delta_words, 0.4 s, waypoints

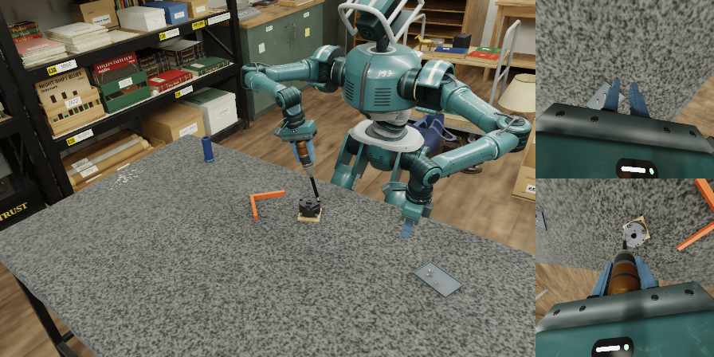R 76 682 1162, 23 97 -12, -86 26 43, 38. L 344 795 905, -10 99 5, 47 0 88, 18. Base. Camera 1671, -4 54 84, 100 7 0

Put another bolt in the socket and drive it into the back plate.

R down 2 tipaway 0 close 38 L right 53 down 35 near 75 tipnear 7 tipright 13
